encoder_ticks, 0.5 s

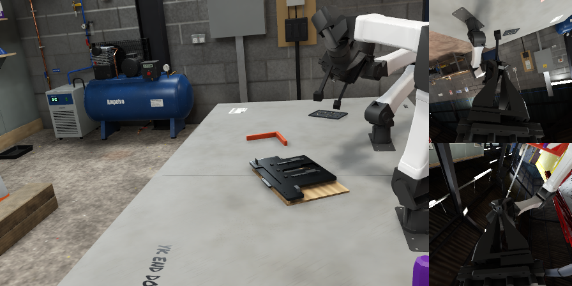R joints 39 -57 157 -28 56 -17, 222 -61 292, 27 93 25, -83 35 -44, 10. L joints 49 -11 94 46 49 -57, 232 -33 295, -12 -88 -47, 83 -35 43, 10. Camera 276 1222 540, 25 -91 -32, -97 -23 -10
2490,1404,3833,1732,2686,1855,10,2611,1918,3118,2571,2600,1398,10

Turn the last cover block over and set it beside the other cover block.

2490,1404,3834,1729,2686,1856,25,2611,1918,3119,2570,2600,1398,6
